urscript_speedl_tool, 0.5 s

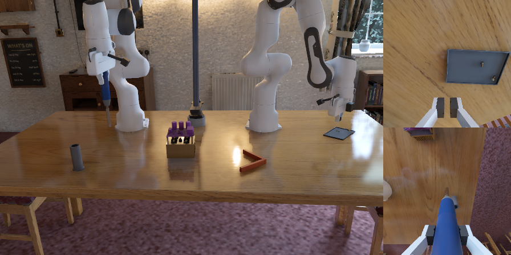R -346 226 1213, 0 100 0, -11 0 -99, 32. L 666 484 1407, -1 100 -1, 69 1 73, 8. Camera 585, -1 34 94, 100 4 0

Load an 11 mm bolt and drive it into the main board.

speedl(in_tool([0.001, 0.000, 0.000, 0.00, 0.00, 0.00]), a=5) # right
rq_move(255) # right
speedl(in_tool([0.018, 0.113, 0.066, 0.00, 0.00, -0.33]), a=5) # left
rq_move(226) # left
